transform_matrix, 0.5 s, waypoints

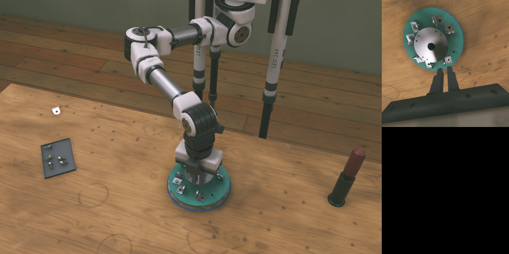R 781 46 102, 1 0 -100, 10 99 0, 11. Base. Camera 1332 214 869, -68 -23 -70, -31 95 -1
matrix: -0.995 0.103 0.008 0.781 0.103 0.995 -0.001 0.046 -0.008 0.000 -1.000 0.102; gripper: 0.011
base: 0.000 0.000 0.000

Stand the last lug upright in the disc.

matrix: -0.995 0.102 -0.005 0.781 0.102 0.995 0.004 0.046 0.006 0.003 -1.000 0.106
base: 0.003 -0.005 0.000
